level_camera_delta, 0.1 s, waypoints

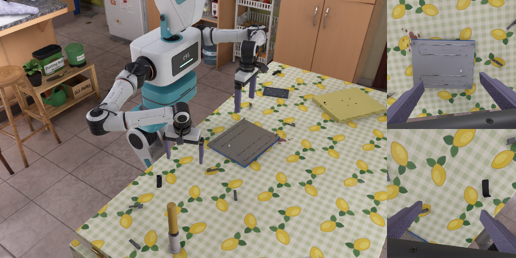R -52 1009 1122, 2 99 14, -97 -1 23, 127. L 214 891 1354, 1 100 0, -56 0 -83, 122. Base. Camera 1153, -1 61 79, 100 2 0

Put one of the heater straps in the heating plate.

R520510510497524504474 L530520520500500500490 B500500500
